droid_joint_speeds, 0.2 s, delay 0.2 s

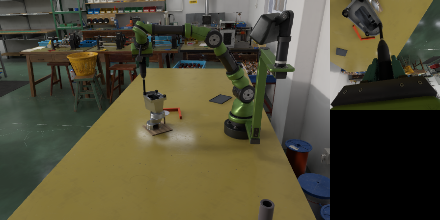R joints -20 27 -10 59 -67 110 48, 494 -5 352, 16 -56 -81, 96 28 0, 37. Camera 173 1244 648, 16 -91 -39, -99 -16 -4

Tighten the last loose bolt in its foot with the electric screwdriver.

[0.00, -0.01, 0.01, 0.03, 0.01, -0.03, 0.03, 1.00]
